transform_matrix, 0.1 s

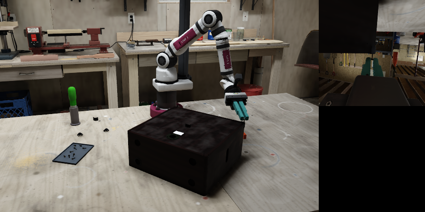R 479 154 161, 94 -21 -25, 22 97 2, 6. Camera 1333 -389 553, -91 24 -34, 26 97 0
matrix: -0.243 0.225 0.944 0.479 0.071 0.974 -0.214 0.154 -0.967 0.015 -0.253 0.161; gripper: 0.006

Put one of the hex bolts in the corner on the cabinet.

matrix: -0.244 0.224 0.944 0.479 0.071 0.975 -0.213 0.154 -0.967 0.015 -0.254 0.159; gripper: 0.000
